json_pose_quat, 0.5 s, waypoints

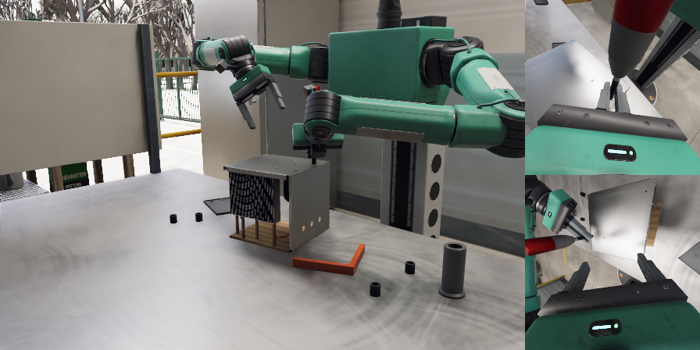R 509 -63 297, 1 58 -81, 37 -76 -54, 90. L 502 101 215, -56 -62 -55, -74 67 0, 10. Camera 1344 864 438, -64 -73 -24, -75 67 -3
{"right": {"position": [0.509, -0.063, 0.297], "rotation": [0.300, -0.935, -0.177, -0.063], "gripper": 0.090}, "left": {"position": [0.502, 0.101, 0.215], "rotation": [0.431, 0.359, -0.805, 0.194], "gripper": 0.010}}

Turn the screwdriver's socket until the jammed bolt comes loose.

{"left": {"position": [0.504, 0.099, 0.215], "rotation": [0.394, 0.499, -0.724, 0.268], "gripper": 0.000}}
